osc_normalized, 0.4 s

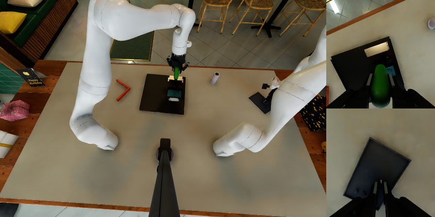R 390 -676 31, -1 0 -100, 88 -47 0, 11. L 485 -51 184, 2 -2 -100, -38 -93 1, 32. Camera -98 3 805, 45 2 -89, 5 -100 0

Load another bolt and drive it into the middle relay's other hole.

[0.000, 0.000, 0.000, 0.000, 0.000, 0.000, 0.75, 0.000, -0.003, -0.017, 0.000, 0.000, 0.000, 0.49]
